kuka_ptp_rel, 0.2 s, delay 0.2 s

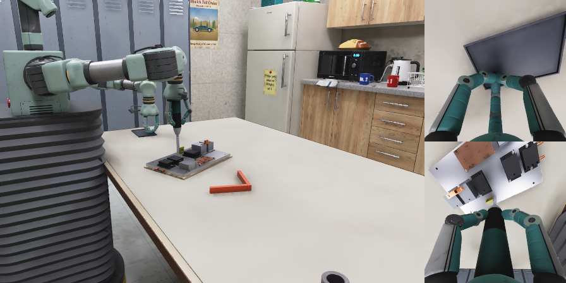R joints 99 43 -93 108 -118 109 63, 481 -198 156, 3 2 -100, -84 54 -1, 27, tips 0 -23 146, 18 10 146, -18 10 146. L joints 76 41 -84 96 -135 107 122, 514 227 16, 0 0 -100, -20 98 0, 0, tips 0 8 143, 5 -2 142, -5 -2 142. Torso joints 275. Base. Camera -12 -1334 421, 48 83 -27, 87 -50 1

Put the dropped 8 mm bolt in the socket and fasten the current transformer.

R: PTP_REL {A1 -1.38, A2 -0.01, A3 -0.26, A4 -0.16, A5 -0.69, A6 -1.10, A7 0.38}
R: GRIP(12.1)
R: SET_index({index_x -2.0, index_y -0.8, index_z -2.6})
R: SET_middle({middle_x 0.6, middle_y 2.1, middle_z 0.5})
L: PTP_REL {A1 0.00, A2 -0.20, A3 -0.05, A4 -0.45, A5 0.06, A6 -0.03, A7 -0.22}
L: GRIP(6.1)
